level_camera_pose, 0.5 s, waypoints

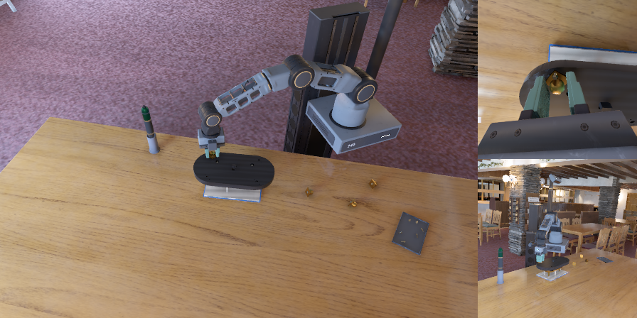R -92 966 933, 0 100 0, 99 0 16, 27. Base. Camera 1088, 1 73 68, 100 -1 0
R477741483500600500599500516027 B500500500

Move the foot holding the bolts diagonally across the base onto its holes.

R477741483500600500599500516017
